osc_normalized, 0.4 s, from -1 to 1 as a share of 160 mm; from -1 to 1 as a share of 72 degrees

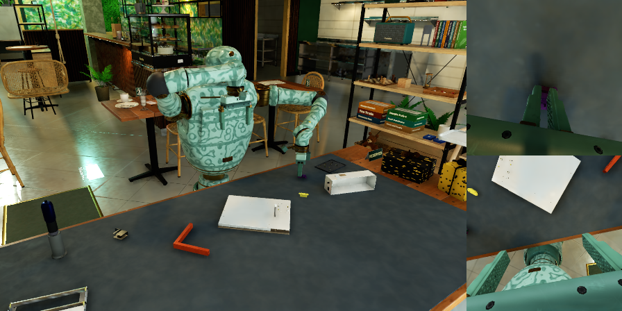R 400 -102 1104, 1 0 -100, 0 -100 0, 110. L 396 275 784, 0 0 -100, -73 68 0, 10. Base. Camera 1487 -775 1505, -79 48 -39, 52 85 0

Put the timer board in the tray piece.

[0.000, 0.000, 0.000, 0.000, 0.000, 0.000, -1.00, -0.002, 0.005, 0.219, 0.000, 0.000, 0.000, 0.86, 0.000, 0.000, 0.000]
